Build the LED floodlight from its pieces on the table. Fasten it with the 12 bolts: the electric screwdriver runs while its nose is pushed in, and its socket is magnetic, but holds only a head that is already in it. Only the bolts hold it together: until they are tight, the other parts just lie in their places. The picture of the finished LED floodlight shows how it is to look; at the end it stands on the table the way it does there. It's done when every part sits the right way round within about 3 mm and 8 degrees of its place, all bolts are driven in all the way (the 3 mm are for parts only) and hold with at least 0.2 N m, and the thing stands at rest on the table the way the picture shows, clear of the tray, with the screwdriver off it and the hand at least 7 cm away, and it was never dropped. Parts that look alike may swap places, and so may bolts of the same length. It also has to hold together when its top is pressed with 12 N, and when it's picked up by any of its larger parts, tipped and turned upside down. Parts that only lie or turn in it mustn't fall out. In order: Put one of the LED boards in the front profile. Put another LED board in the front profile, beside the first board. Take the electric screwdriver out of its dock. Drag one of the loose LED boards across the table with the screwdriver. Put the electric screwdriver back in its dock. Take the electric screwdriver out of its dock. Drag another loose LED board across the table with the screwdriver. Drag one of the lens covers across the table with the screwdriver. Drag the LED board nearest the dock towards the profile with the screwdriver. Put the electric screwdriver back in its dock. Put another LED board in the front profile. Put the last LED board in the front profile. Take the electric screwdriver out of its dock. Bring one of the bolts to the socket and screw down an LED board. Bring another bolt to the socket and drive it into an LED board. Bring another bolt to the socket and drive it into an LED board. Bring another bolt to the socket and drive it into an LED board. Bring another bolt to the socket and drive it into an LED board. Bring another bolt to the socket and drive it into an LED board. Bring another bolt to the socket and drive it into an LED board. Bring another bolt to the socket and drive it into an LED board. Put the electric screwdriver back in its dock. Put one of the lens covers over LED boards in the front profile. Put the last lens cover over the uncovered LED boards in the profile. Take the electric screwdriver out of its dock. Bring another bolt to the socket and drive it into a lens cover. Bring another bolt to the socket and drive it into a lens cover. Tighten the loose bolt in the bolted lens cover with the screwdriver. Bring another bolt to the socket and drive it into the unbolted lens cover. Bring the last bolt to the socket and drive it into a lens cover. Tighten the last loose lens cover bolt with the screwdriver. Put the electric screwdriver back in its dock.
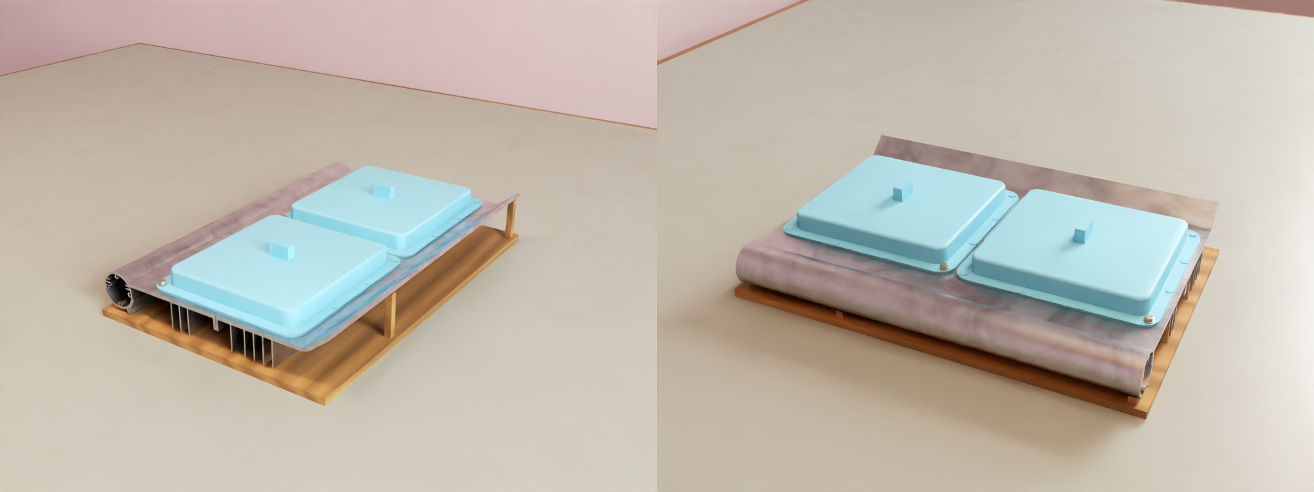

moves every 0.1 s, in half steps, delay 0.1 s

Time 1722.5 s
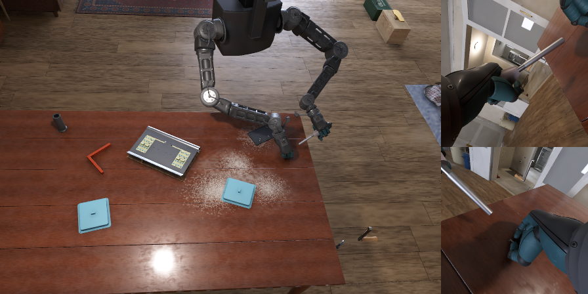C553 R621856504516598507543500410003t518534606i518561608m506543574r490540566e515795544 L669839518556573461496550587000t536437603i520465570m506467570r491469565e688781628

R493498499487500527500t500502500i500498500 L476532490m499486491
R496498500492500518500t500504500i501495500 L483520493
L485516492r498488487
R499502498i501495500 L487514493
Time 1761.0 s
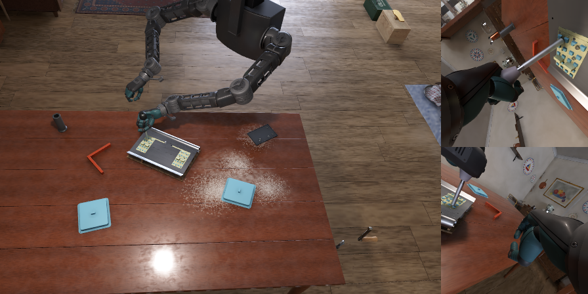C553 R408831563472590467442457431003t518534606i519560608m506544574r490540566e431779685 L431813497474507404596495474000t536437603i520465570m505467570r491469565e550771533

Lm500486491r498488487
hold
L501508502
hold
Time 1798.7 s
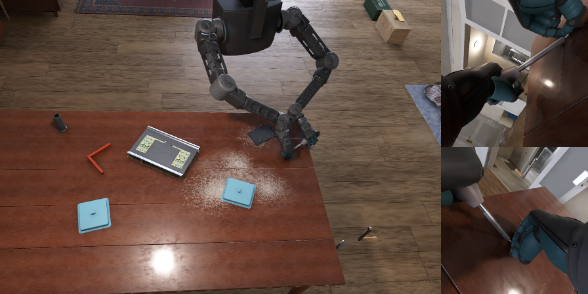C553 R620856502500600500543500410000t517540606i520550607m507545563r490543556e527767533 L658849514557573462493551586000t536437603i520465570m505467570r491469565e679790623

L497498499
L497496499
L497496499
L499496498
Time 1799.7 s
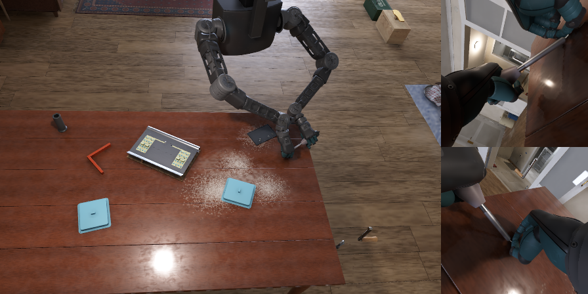C553 R620856502500600500543500410000t517540606i520550607m507545563r490543556e527767533 L658848514558572462494550586000t536437603i520465570m505467570r491469565e679790622

hold
hold
Lr499488486
hold
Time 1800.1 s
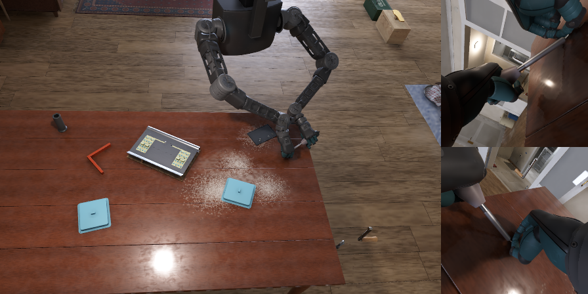C553 R620856502500600500543500410000t517540606i520550607m507545563r490543556e527767533 L658848514558572462494550586000t536437603i520465570m505467570r491469565e679790622

Lm500486491
Rt504521485i505481484
Rr500500499
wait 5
Li501491487
hold
hold
hold
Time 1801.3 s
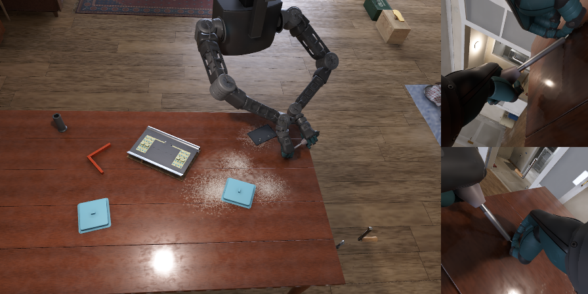C553 R620856502500600500543500410000t517541606i519550607m507545563r490543556e527767533 L658848514558572462494550586000t536437603i520465570m505467570r491469565e679790622

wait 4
Lr498488486
hold
Rt503519487i504483487
Lr499488486
hold
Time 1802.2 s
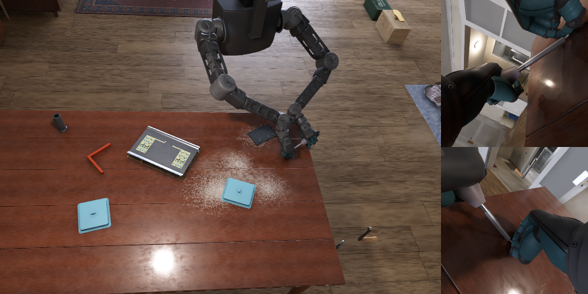C553 R620856502500600500543500410000t517540606i520550607m507545563r490543556e527767533 L658848514558572462493550586000t536437603i520465570m505467570r491469565e679790622

Rt504521485i505481484
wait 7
Lr500488486
hold
hold
Lm500486491
hold
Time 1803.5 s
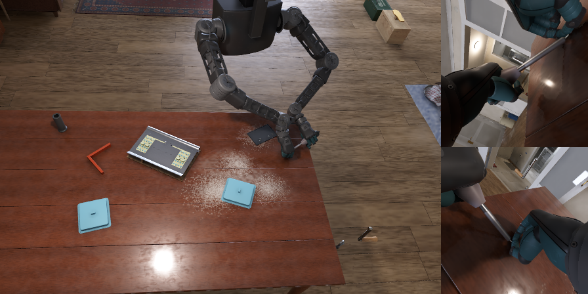C553 R620856502500600500543500410000t517541606i519550607m507545563r490543556e527767533 L658848514558572462494550586000t536437603i520465570m506467570r491469565e679790622

Lr499488486
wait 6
L497500499
hold
L497502499
L499502498
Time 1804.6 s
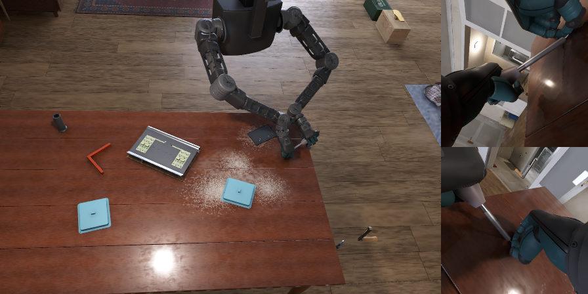C553 R620856502500600500543500410000t517541606i519550607m507545563r490543556e527767533 L658848514558572462493550586000t536437603i520465570m506467570r491469565e679790622

hold
L499502498
L498500496i502491487
hold
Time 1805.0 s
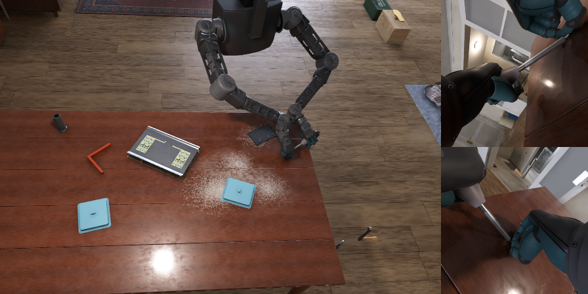C553 R620856502500600500543500410000t517541606i519550607m507545563r490543556e527767533 L658848514557572462493550586000t536437603i520465570m506467570r491469565e679790622

L498498496502498499500
hold
L496496497
L497496499
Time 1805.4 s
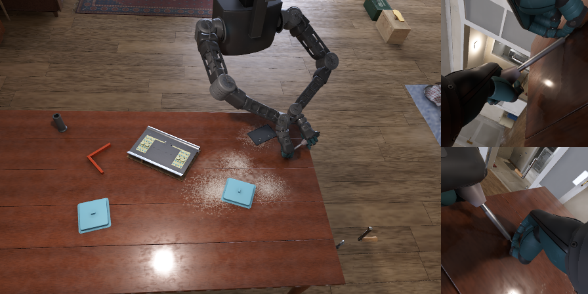C553 R620856502500600500543500410000t517541606i519550607m507545563r490543556e527767533 L658848513558573463493550586000t536437603i520465570m506467570r491469565e679790622

Lr498488486
L500498500i501491487
hold
hold
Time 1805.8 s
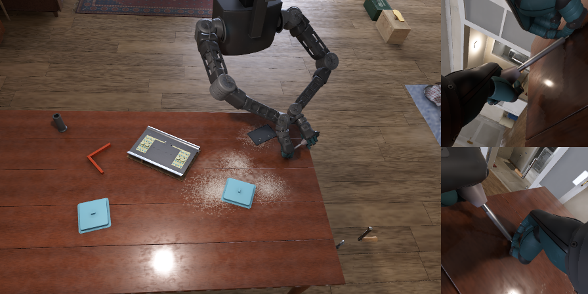C553 R620856502500600500543500410000t517541606i519550607m507545563r490543556e527767533 L658848513558573463493550586000t536437603i520465570m506467570r491469565e679790622

R499502503 Lr499488486
hold
hold
hold
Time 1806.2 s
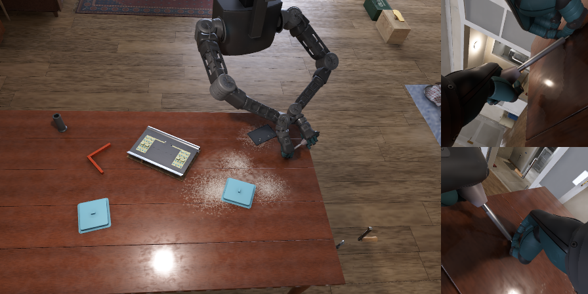C553 R620856502500600500543500410000t517541606i519550607m507545563r490543556e527767533 L658848513558573463493550586000t536437603i520465570m506467570r491469565e679790622

hold
hold
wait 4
Lr500488486
hold
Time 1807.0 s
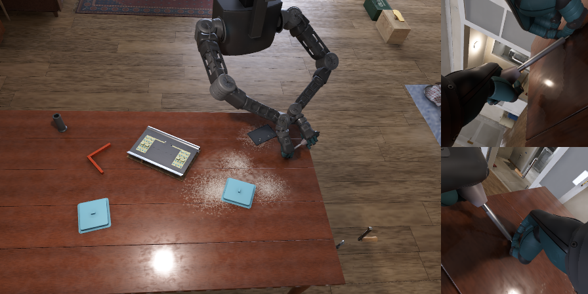C553 R620856502500600500543500410000t517541606i519550607m507545563r490543556e527767533 L658848513558572463493550586000t536437603i520465570m506467570r491469565e679790622

hold
hold
hold
hold
Lr499488486
